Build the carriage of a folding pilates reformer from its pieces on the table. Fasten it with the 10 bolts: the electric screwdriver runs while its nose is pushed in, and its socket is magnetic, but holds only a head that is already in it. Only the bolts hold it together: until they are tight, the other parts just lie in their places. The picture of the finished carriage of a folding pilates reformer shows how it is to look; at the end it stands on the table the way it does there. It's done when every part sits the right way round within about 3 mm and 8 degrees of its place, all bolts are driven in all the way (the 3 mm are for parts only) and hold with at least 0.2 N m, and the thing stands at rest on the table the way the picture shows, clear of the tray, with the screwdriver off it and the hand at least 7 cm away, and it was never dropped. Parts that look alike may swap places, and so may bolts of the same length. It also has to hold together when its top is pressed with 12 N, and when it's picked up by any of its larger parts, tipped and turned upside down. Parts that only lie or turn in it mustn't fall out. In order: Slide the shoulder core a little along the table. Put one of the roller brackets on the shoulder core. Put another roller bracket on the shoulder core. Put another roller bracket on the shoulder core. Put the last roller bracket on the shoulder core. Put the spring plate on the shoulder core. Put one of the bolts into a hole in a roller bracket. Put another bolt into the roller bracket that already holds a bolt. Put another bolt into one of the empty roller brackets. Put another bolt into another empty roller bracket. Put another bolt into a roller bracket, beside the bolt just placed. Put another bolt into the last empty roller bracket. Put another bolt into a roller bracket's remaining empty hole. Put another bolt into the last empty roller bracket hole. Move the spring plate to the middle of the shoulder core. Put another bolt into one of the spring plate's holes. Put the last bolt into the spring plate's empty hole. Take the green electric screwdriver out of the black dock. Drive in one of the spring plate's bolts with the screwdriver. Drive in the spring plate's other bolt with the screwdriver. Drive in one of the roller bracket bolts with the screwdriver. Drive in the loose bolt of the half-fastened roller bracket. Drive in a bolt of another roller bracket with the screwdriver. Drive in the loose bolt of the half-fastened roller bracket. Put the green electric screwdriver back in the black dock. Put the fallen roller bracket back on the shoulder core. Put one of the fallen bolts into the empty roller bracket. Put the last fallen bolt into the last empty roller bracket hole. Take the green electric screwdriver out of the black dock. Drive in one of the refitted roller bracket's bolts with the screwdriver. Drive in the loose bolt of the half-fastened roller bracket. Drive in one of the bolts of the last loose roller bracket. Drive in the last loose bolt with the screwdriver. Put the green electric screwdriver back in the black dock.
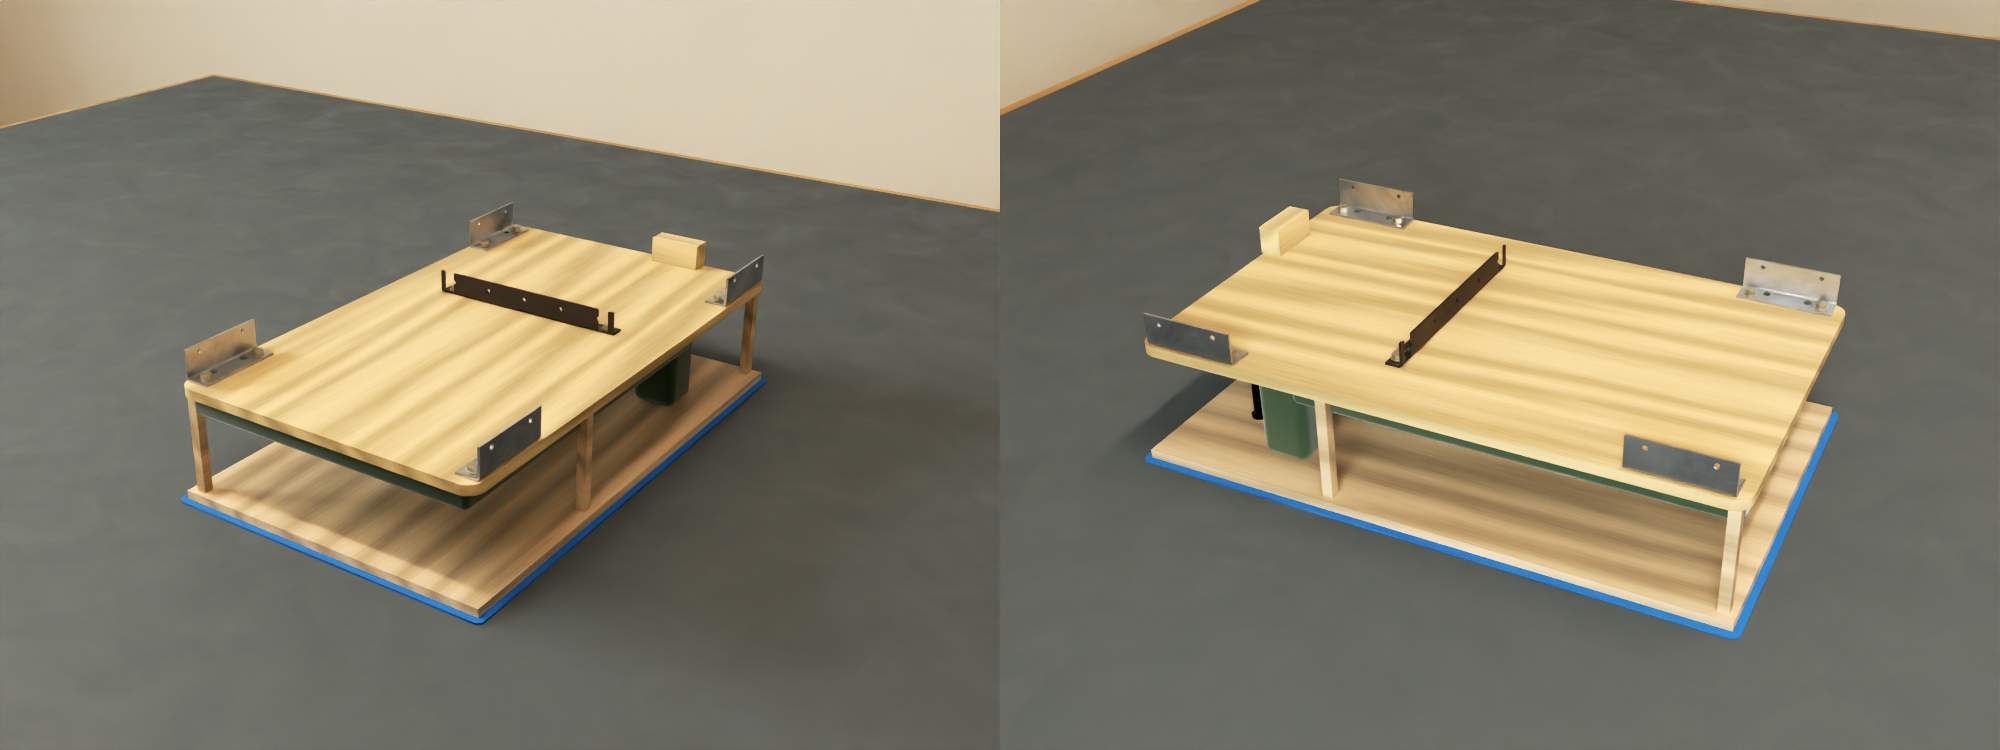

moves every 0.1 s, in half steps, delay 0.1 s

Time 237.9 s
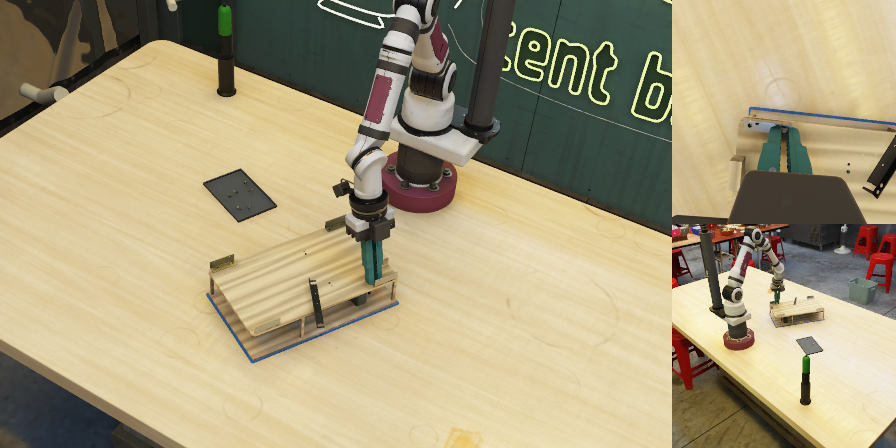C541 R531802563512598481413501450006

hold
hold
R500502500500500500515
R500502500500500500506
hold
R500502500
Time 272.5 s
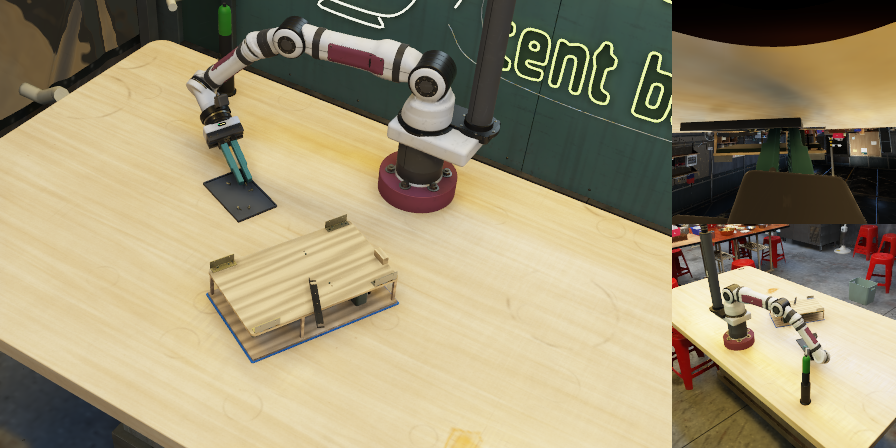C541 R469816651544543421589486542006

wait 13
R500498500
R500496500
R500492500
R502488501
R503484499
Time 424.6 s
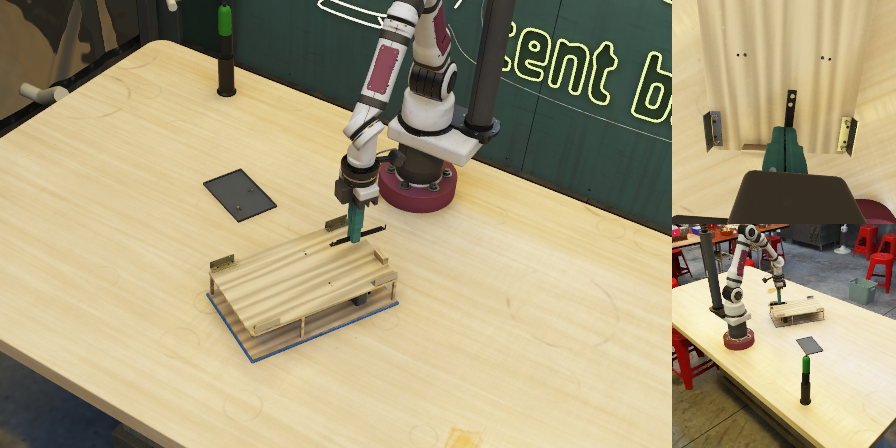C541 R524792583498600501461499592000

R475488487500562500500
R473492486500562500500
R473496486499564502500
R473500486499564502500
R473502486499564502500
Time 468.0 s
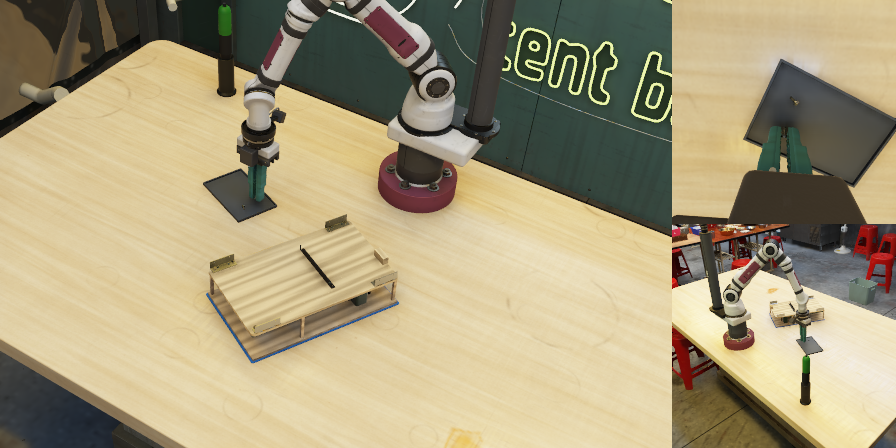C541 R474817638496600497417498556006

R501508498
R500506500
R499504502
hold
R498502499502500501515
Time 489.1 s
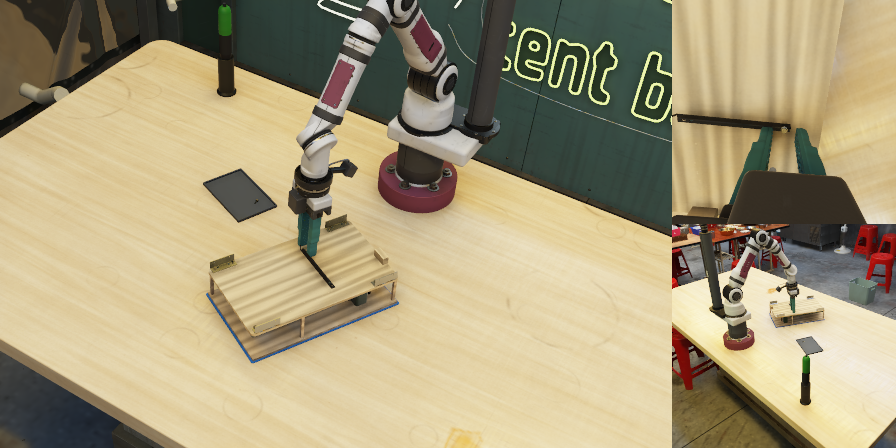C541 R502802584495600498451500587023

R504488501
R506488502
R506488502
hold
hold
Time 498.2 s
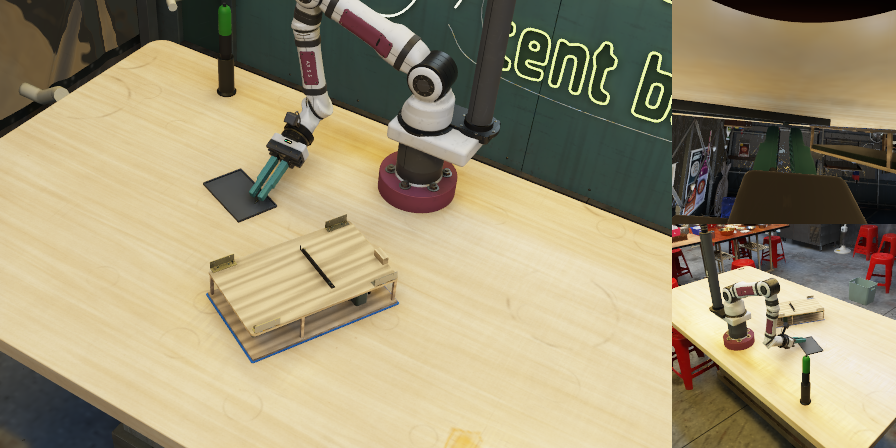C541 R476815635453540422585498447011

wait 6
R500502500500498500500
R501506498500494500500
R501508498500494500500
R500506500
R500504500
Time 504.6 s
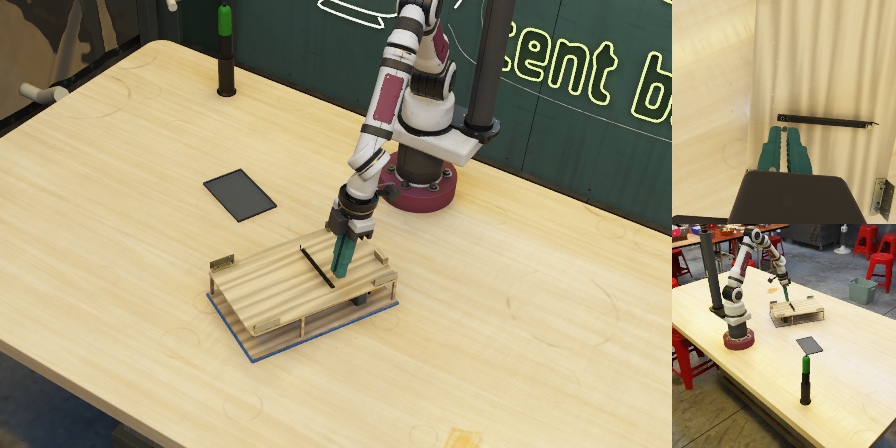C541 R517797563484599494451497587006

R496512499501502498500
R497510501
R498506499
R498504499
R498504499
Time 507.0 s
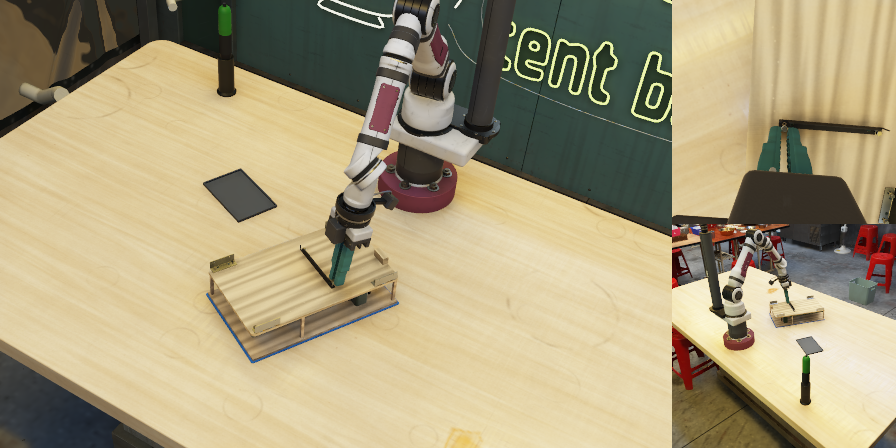C541 R516800562485599495451497587006

R498504499
R500506500
R502506501
R502506501
R500504500
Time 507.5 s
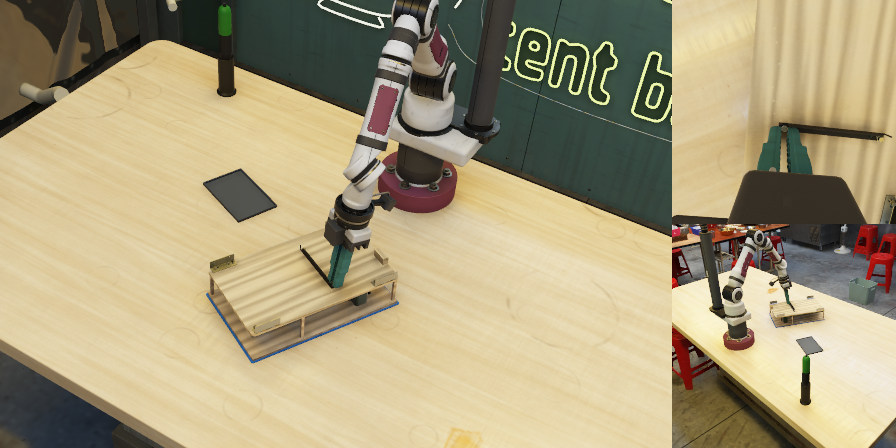C541 R516802562484599493449498586006

R500504500
hold
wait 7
R500502500500500500517
hold
hold
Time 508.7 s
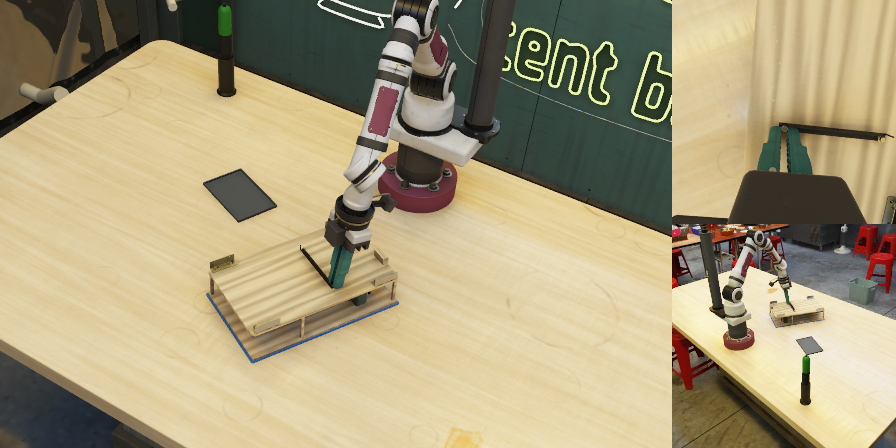C541 R516802562484599493450498586009

hold
hold
hold
R500500500502500494500
R501498503508500484500
R504500501509500480500
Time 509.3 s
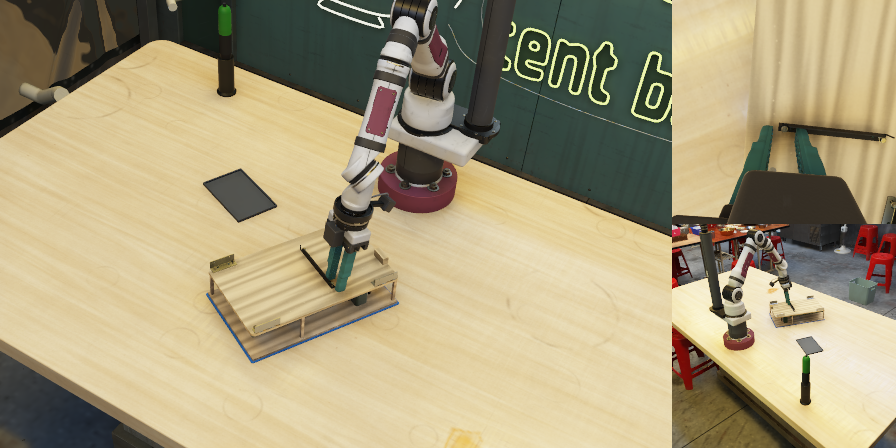C541 R516802562487599495449498586023

R504502499
R502504501501500496500
R498502499
R496502499
hold
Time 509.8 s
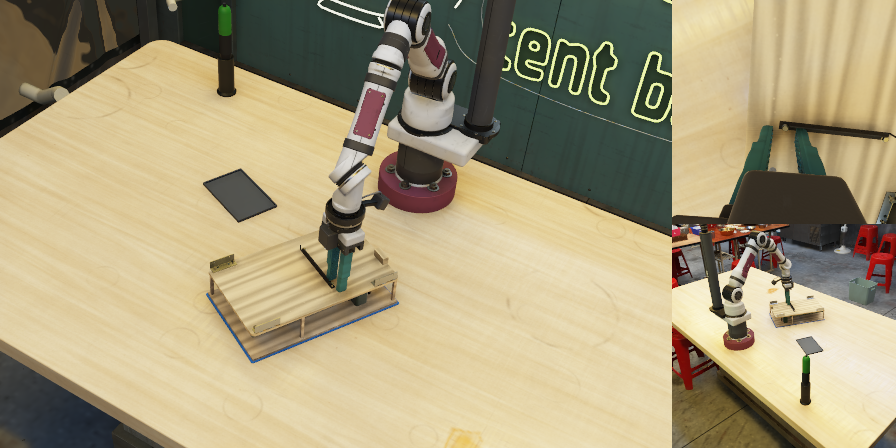C541 R516802562495600498449499586023

R496500499
R498496499
R500492500
R502490501
R504488501
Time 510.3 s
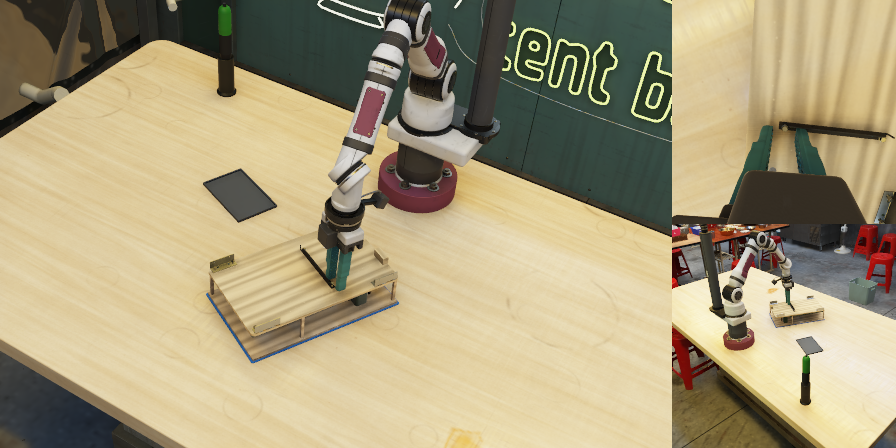C541 R516801562495600498449499586023

R505488504
R503490503
hold
hold
hold
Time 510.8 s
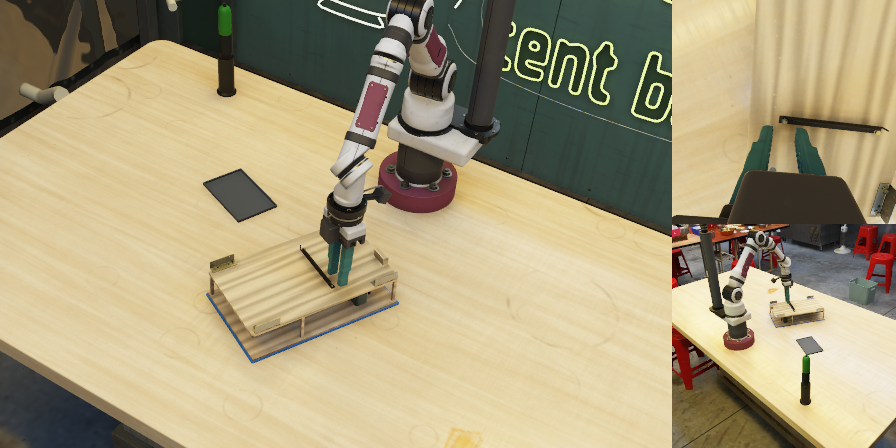C541 R517799562495600498449499586023

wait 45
R500498500
R499490504
R495480515500500500527
R486474540500502500500
R476472563502506501500
R468472580504510499500
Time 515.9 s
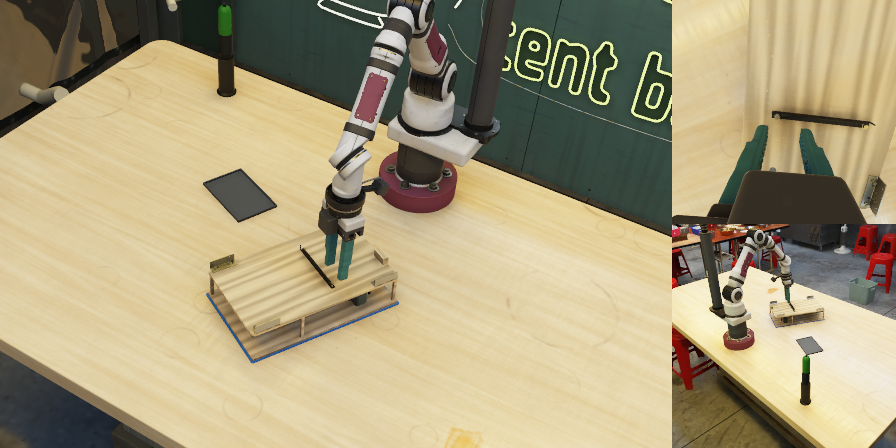C541 R515796566495600498450499586040

R464474591506516500500
R464478596508522501500
R464482597510528501500
R462484597512534502500
R462486597511540504500
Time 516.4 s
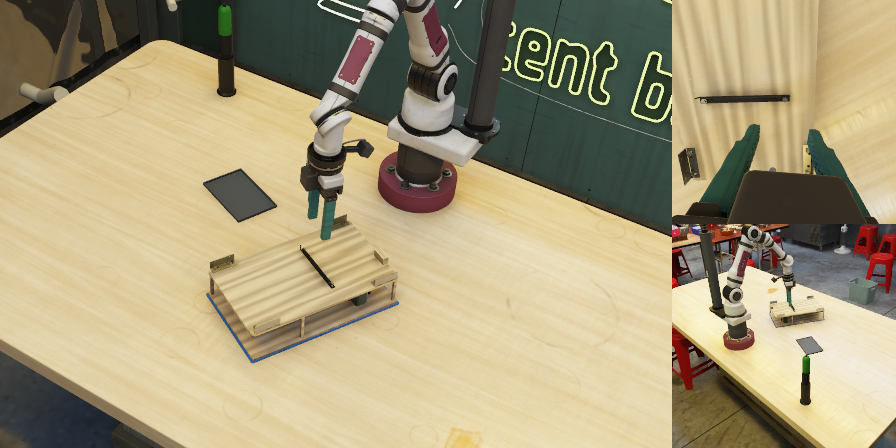C541 R507789589495600502464496593050

R462488597513542505500
R463490599515542505500
R463492599514540507500
R463494599514540507500
R461494599514542509500
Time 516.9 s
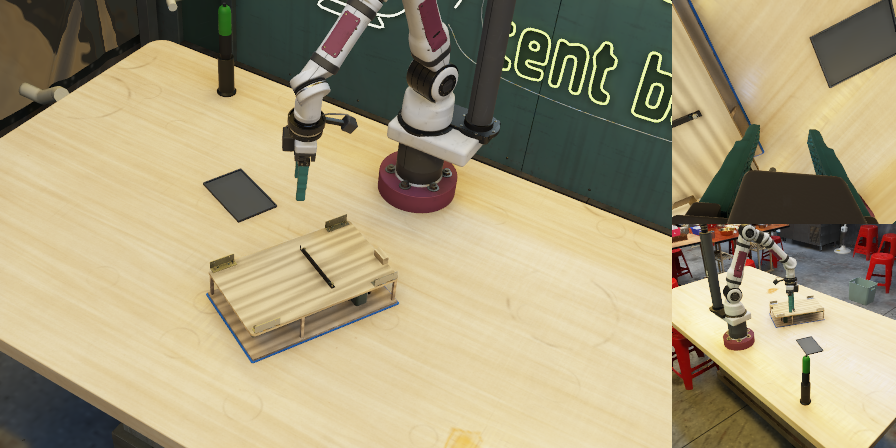C541 R497786613494599513499487599050

R461494599514542509500
R462496601513540511500
R462498601513540511500
R461498599513542511500
R462498597512540513500
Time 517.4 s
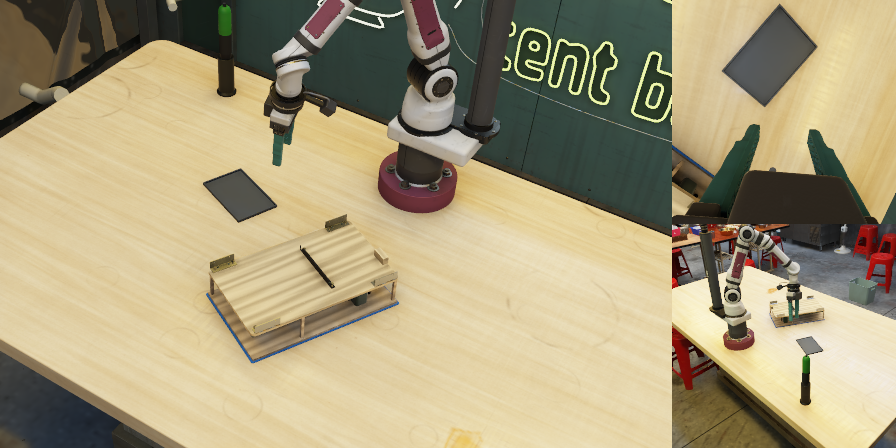C541 R488785638494597524536480591050

R461498599514540515500
R463500599514540515500
R461500599514540515500
R461502599513538517500
R461502599513538517500
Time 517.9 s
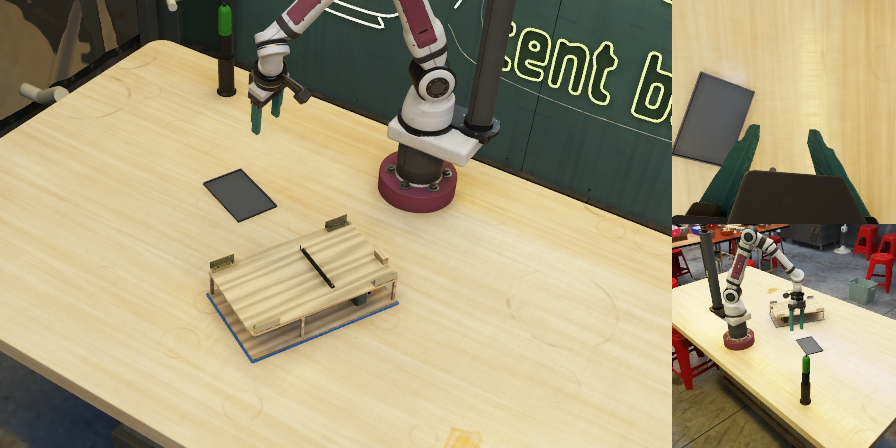C541 R479785663494593535568478570050

R460502601512538519500
R460502601512538519500
R460502601512536519500
R461502599512536521500
R459502598512534521500
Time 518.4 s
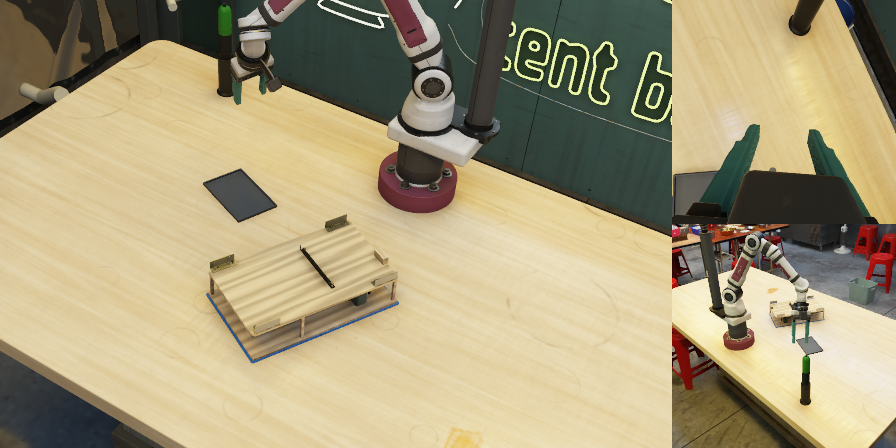C541 R470786685494590544588484545050

R459502598510530519500
R459504598509526516500
R460504596509520516500
R462506595508514513500
R466508592506508508500
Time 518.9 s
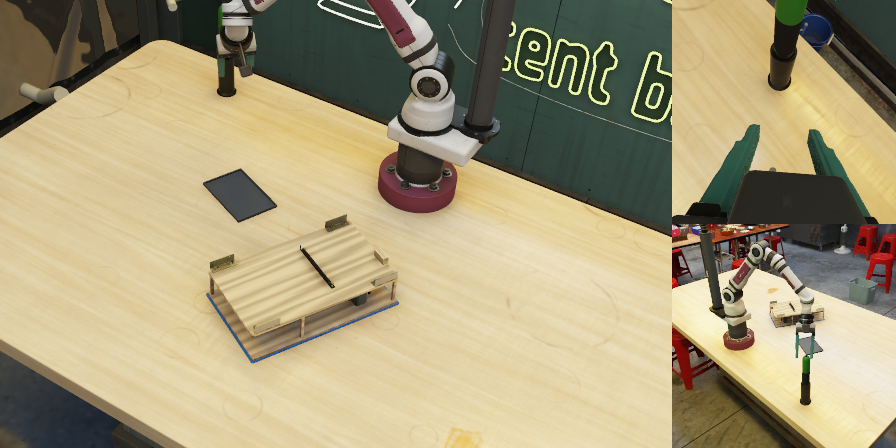C541 R459788712493585553599497517050

R471510581503504503500
R483510560503502503500
R491508537
R495504520
hold
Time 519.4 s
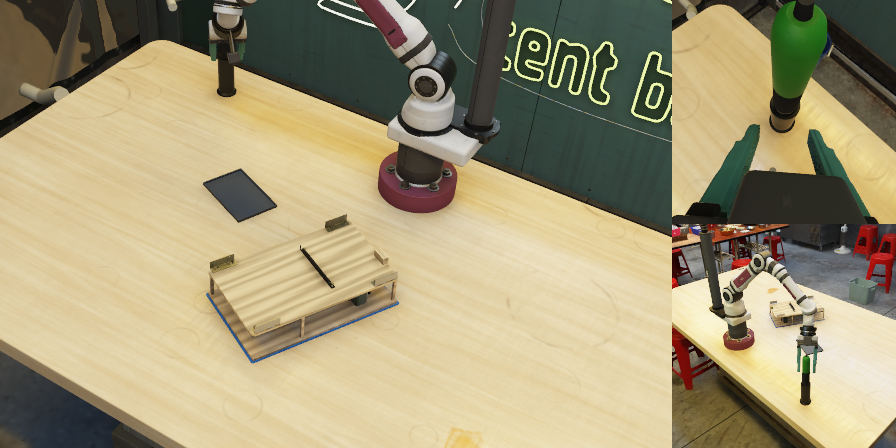C541 R453790730493583555599501512050

R500500500
hold
hold
hold
hold
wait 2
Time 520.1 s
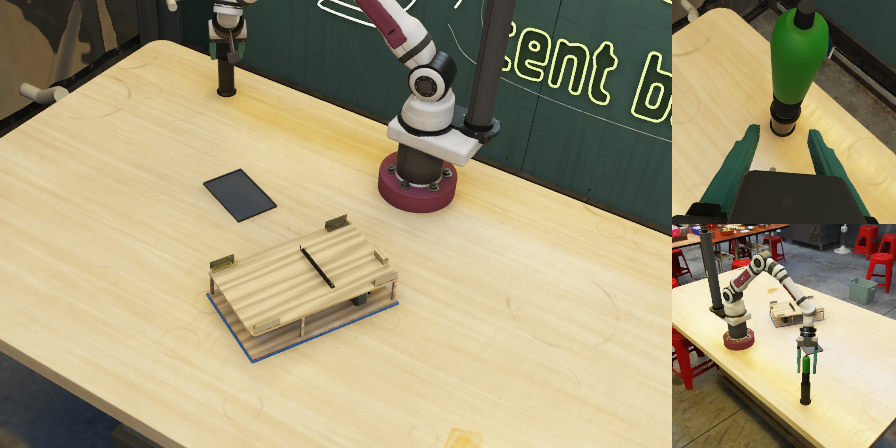C541 R453790730492583555599501512050

hold
R499502504
R498502512
R496504522
R496506528
R497506533
R495504532
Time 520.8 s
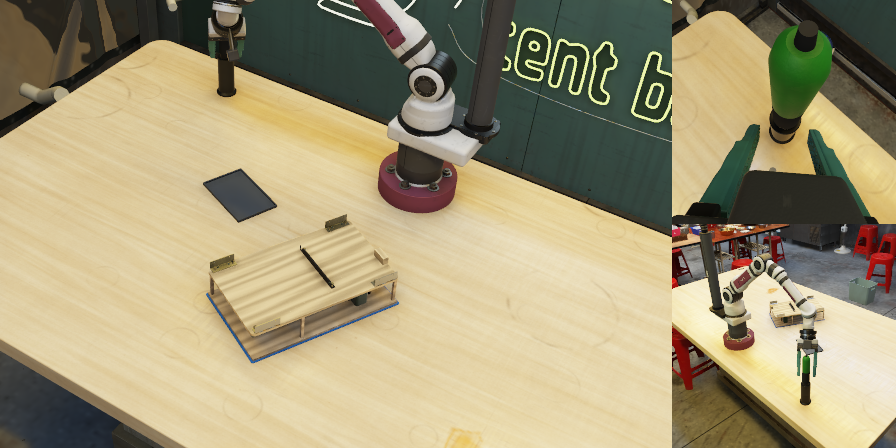C541 R452791733493583555599501512050

R497504527
R497502520
R498502512
hold
R499500502
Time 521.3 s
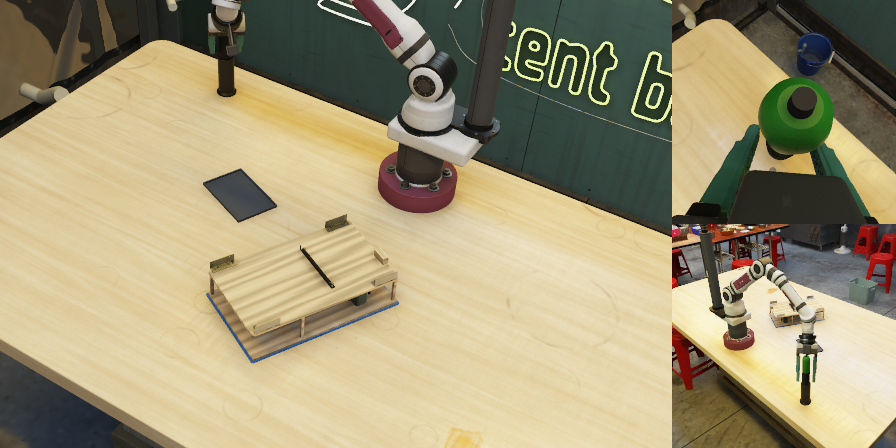C541 R451792740493583555599501512050

hold
R500500500500500500460
R500500500500500500460
R500500500500500500460
R500500500500500500468
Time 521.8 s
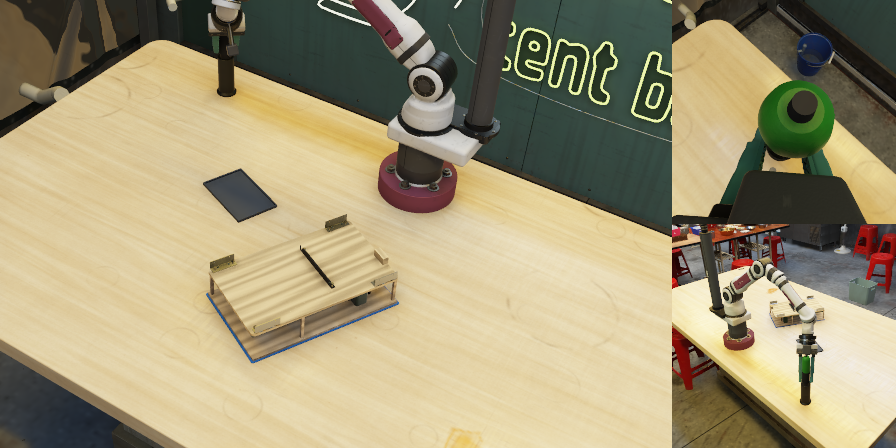C541 R451792741493583555599501512030

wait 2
R500498500
R500496500
R499492502
R499486502
R500486500
R501490498
hold
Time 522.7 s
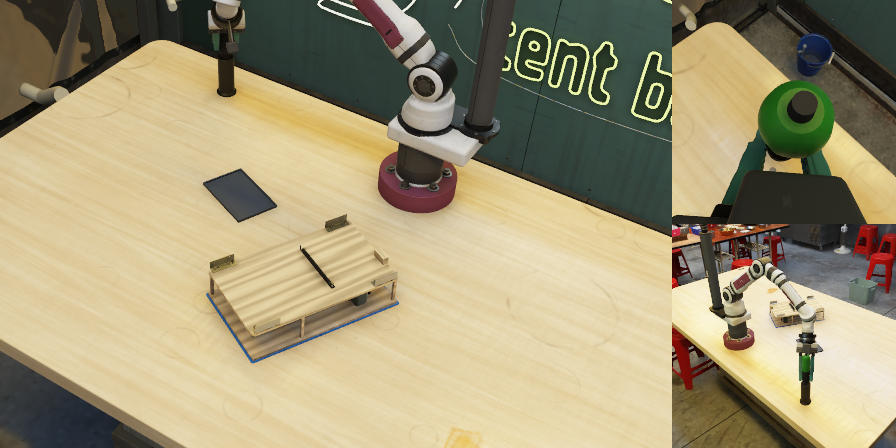C541 R451790741492583555599501512030

hold
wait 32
R500496500
R500488500
R499476502
R500462500
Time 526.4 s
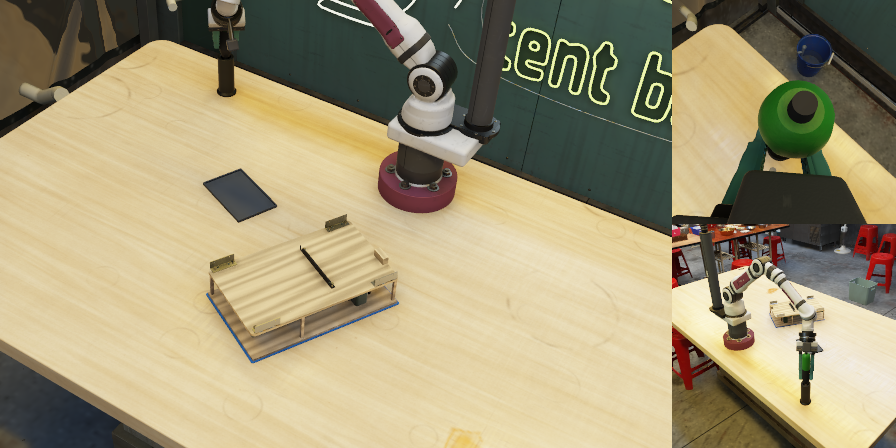C541 R451788741492583555599501512030

R500452500
R500440500
R499434502
R500430500
R499432496
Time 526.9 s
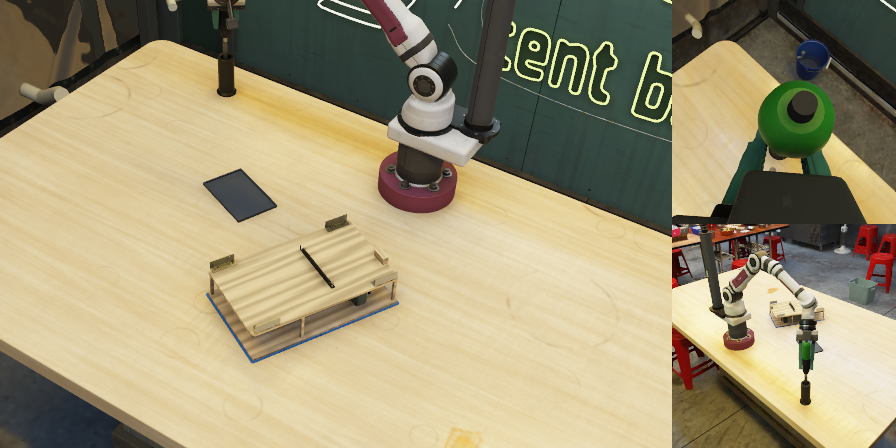C541 R451774741492583555599501512030

R505446480500498500500
R511462462501494498500
R519476435499490496500
R520486412498488495500
R524490400496488492500
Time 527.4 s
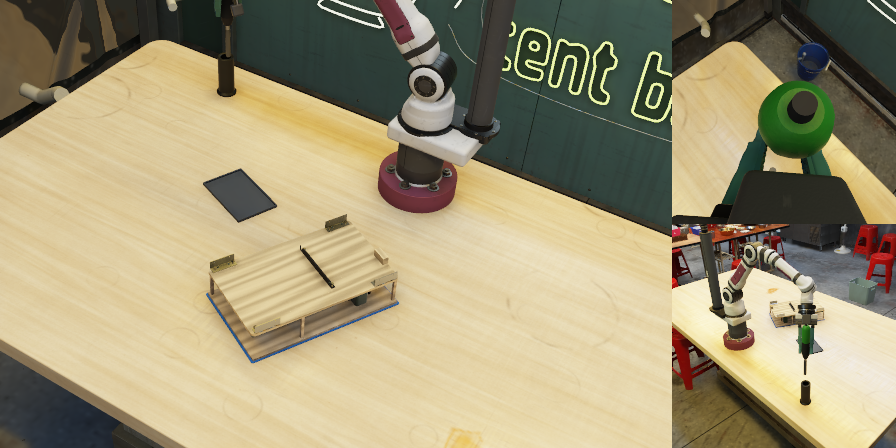C541 R454763731491583555598500517030

R528492397496488492500
R530494396496486494500
R532496397497486497500
R532498397499486497500
R532498397499486497500
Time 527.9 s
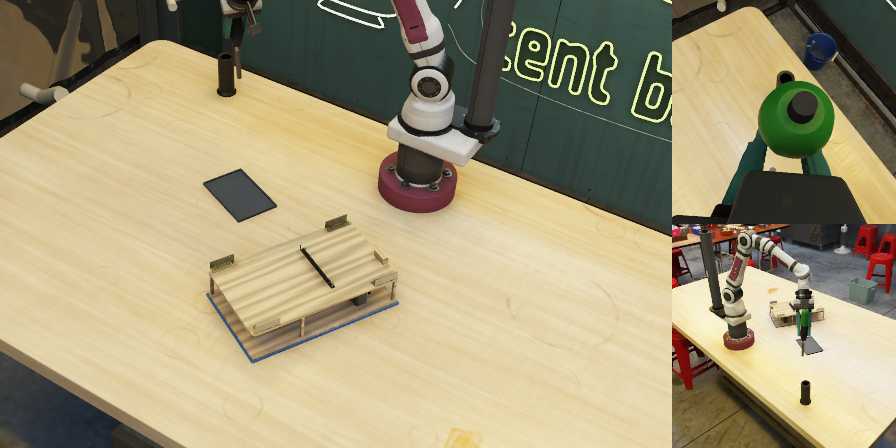C541 R462761705487584552596497529030

R532498397498484499500
R532498397498482499500
R534500397497480501500
R535500396497478501500
R535500396499476502500
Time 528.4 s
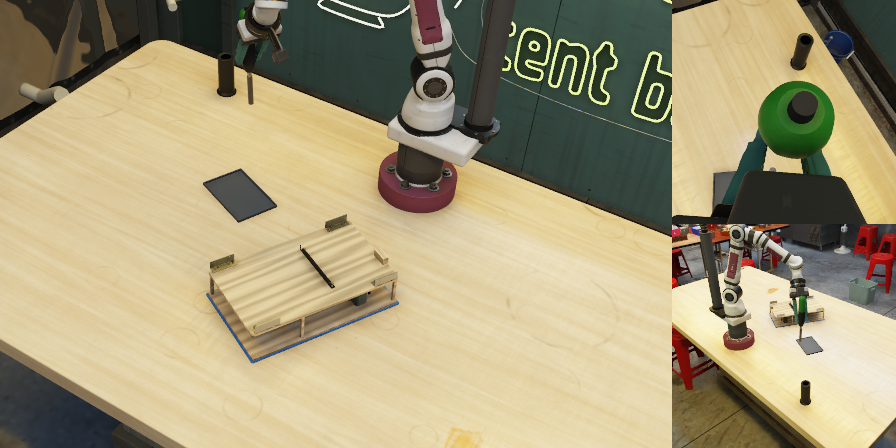C541 R470761679478584550590497544030

R536500398499474502500
R536502398497472503500
R538502399497470503500
R538504397497468503500
R538506397495468502500
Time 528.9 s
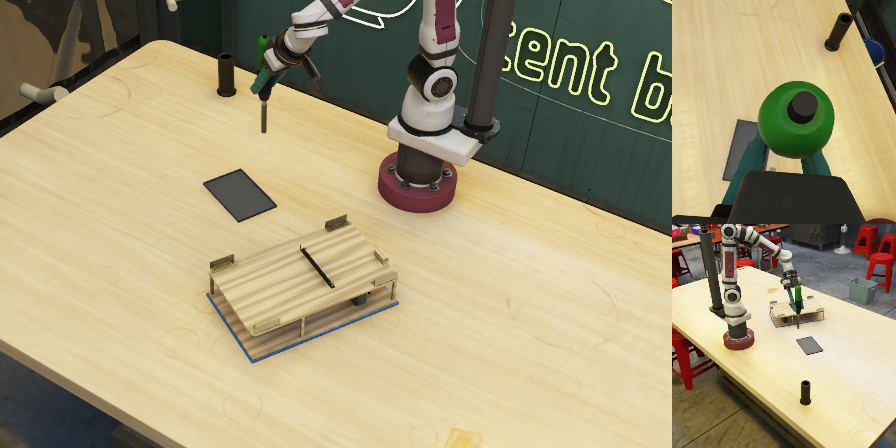C541 R480760653463582543576500565030

R538506397495468502500
R538506399495468502500
R535508400495468502500
R535510402495470502500
R535512400495472502500
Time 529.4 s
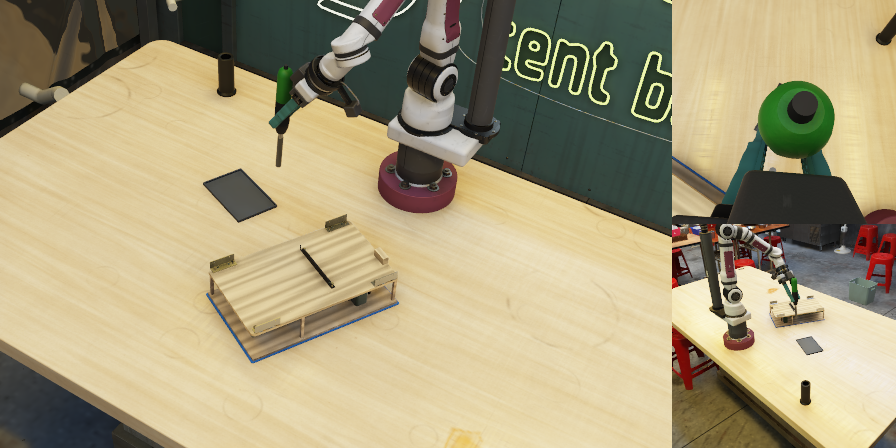C541 R489762627449581529555505583030

R535512400496472501500
R534514397497472501500
R530518396498474499500
R530522396498476499500
R530522402499478497500
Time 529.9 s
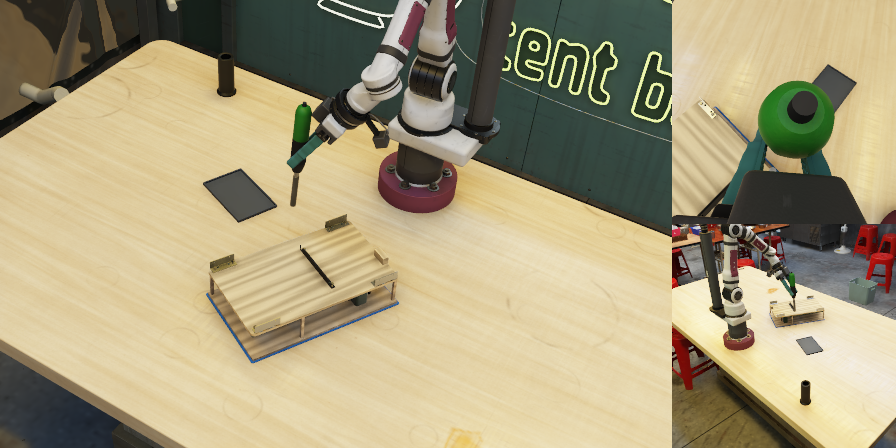C541 R497766601443580516535506594030

R527522416499480497500
R521520433501486498500
R513520458501492498500
R506516477503494499500
R501510490
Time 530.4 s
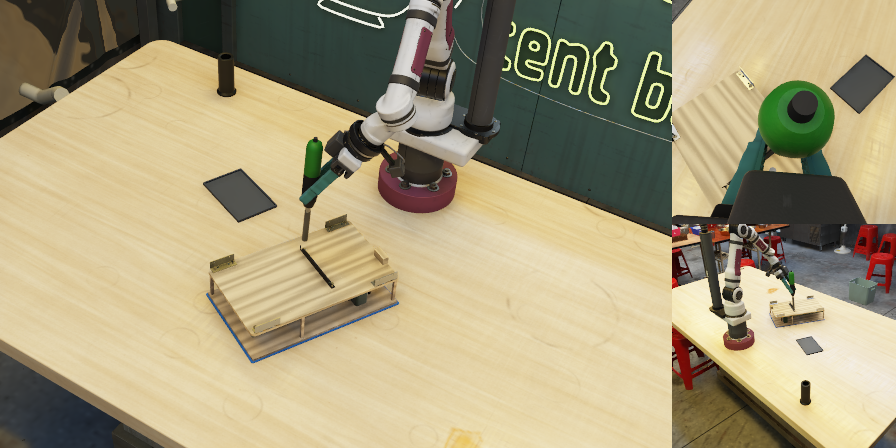C541 R502771585442581510523505597030

hold
hold
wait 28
R500500500498496499500
R500504500498488499500
R500506500500488500500
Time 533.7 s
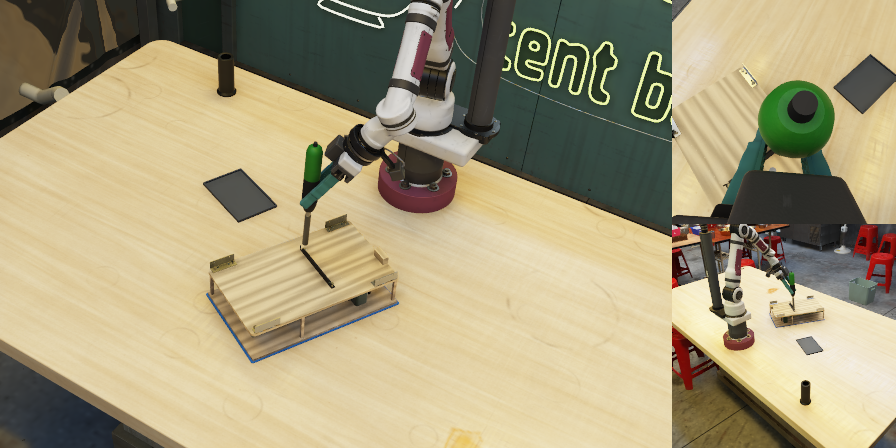C541 R502772584442581509521505598030

R500508500
R498508499
hold
R500502500
hold
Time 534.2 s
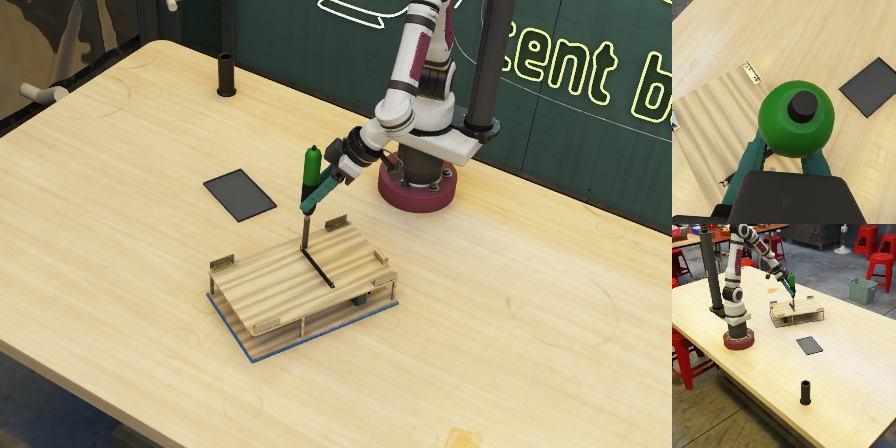C541 R502774584442581506516504599030

hold
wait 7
R500498500498498499500
R500498500497492501500
R500498500499488502500
hold
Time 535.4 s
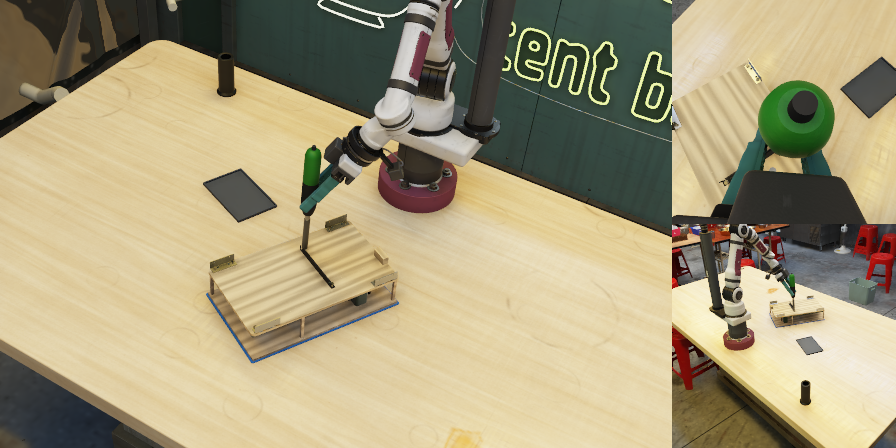C541 R502774584441581504514506599030

hold
hold
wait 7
R500504500
R500512500
R502512501499498502500
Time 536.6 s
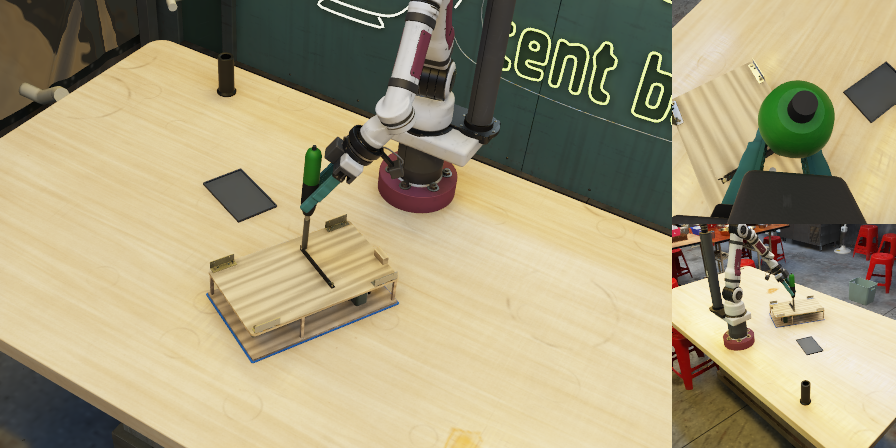C541 R502775584441581502510505599030

R504508501501496503500
hold
R500504500
hold
hold
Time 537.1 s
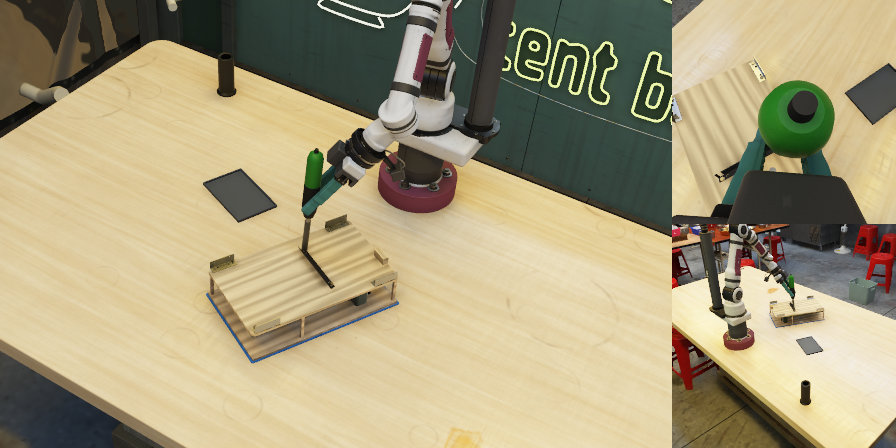C541 R502776584440580501508505600030

hold
hold
hold
hold
hold
